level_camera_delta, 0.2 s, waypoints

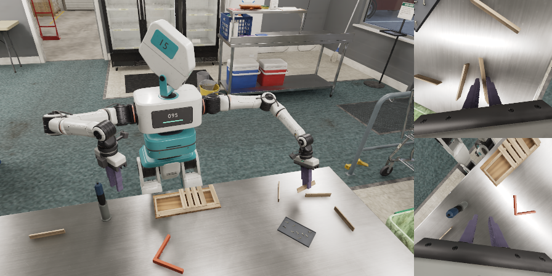R -341 772 811, 0 100 0, 79 0 -61, 32. L 569 1016 1098, 16 95 -27, -49 31 81, 19. Base. Camera 1035, 2 55 83, 100 -3 0

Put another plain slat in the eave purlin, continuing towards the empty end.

R500500500 L498499502500500500499 B500500500
